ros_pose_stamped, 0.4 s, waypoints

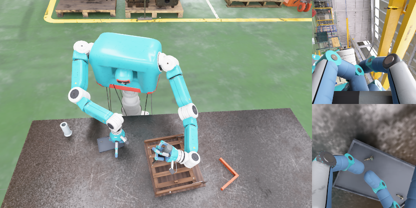R 469 57 24, -1 -1 -100, 17 -99 0, 5, tips 0 -9 111, 95 0 110, 0 10 111, -96 0 109. L 577 279 225, 9 -93 36, 69 33 65, 0, tips 0 -1 114, 5 0 76, 0 -10 75, -8 0 76. Base. Camera 1047 340 1105, -65 -8 -76, -18 98 4
right_pose: {position: {x: 0.4694, y: 0.0570, z: 0.0243}, orientation: {x: 0.996, y: 0.084, z: -0.003, w: 0.003}}
right_gripper: {position: 0.0054}
right_thumb: {thumb_x: 0.0000, thumb_y: -0.0093, thumb_z: 0.1113}
right_index: {index_x: 0.0945, index_y: 0.0000, index_z: 0.1101}
right_middle: {middle_x: 0.0000, middle_y: 0.0095, middle_z: 0.1112}
right_ring: {ring_x: -0.0962, ring_y: 0.0000, ring_z: 0.1086}
left_pose: {position: {x: 0.5771, y: 0.2793, z: 0.2254}, orientation: {x: 0.507, y: 0.246, z: -0.283, w: 0.776}}
left_gripper: {position: 0.0000}
left_thumb: {thumb_x: 0.0000, thumb_y: -0.0006, thumb_z: 0.1135}
left_index: {index_x: 0.0054, index_y: 0.0000, index_z: 0.0760}
left_middle: {middle_x: 0.0000, middle_y: -0.0104, middle_z: 0.0755}
left_ring: {ring_x: -0.0081, ring_y: 0.0000, ring_z: 0.0756}
base: {forward: 0.0000, left: 0.0000, turn_left: 0.000}

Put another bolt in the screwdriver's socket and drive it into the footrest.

right_pose: {position: {x: 0.4711, y: 0.0566, z: 0.0208}, orientation: {x: 0.996, y: 0.084, z: -0.003, w: 0.003}}
right_thumb: {thumb_x: 0.0000, thumb_y: -0.0091, thumb_z: 0.1113}
right_index: {index_x: 0.0969, index_y: 0.0000, index_z: 0.1077}
right_middle: {middle_x: 0.0000, middle_y: 0.0101, middle_z: 0.1113}
right_ring: {ring_x: -0.0963, ring_y: 0.0000, ring_z: 0.1089}
left_pose: {position: {x: 0.5770, y: 0.2786, z: 0.2253}, orientation: {x: 0.512, y: 0.247, z: -0.281, w: 0.773}}
left_thumb: {thumb_x: 0.0030, thumb_y: -0.0012, thumb_z: 0.1131}
left_index: {index_x: 0.0204, index_y: -0.0020, index_z: 0.0160}
left_middle: {middle_x: 0.0040, middle_y: -0.0225, middle_z: 0.0174}
left_ring: {ring_x: -0.0217, ring_y: -0.0040, ring_z: 0.0165}
base: {forward: -0.0001, left: 0.0000, turn_left: 0.000}
